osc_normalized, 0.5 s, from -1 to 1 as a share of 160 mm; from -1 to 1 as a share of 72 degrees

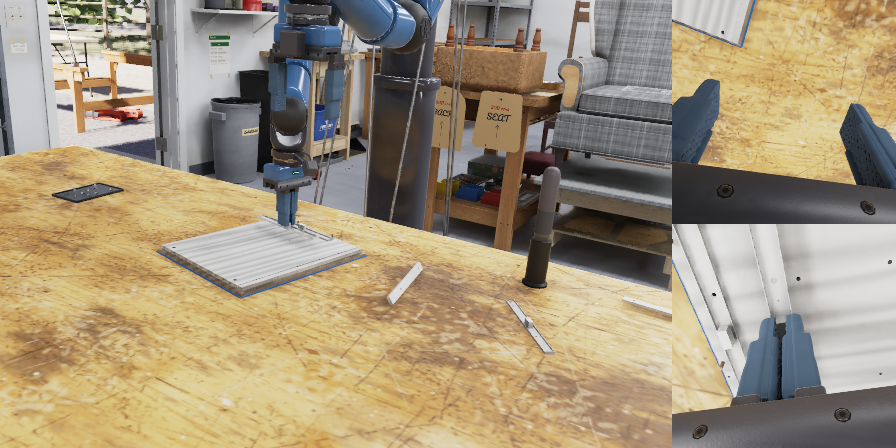R 397 11 812, 0 0 -100, 98 -19 0, 7. L 620 213 1097, 0 0 -100, 0 100 0, 94. Base. Camera 1427 810 1244, -79 -52 -32, -56 83 5

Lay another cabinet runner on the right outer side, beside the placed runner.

[0.072, -0.056, -0.063, 0.000, 0.000, -0.007, 0.99, 0.000, 0.000, 0.000, 0.000, 0.000, 0.000, -1.00, 0.000, 0.000, 0.000]
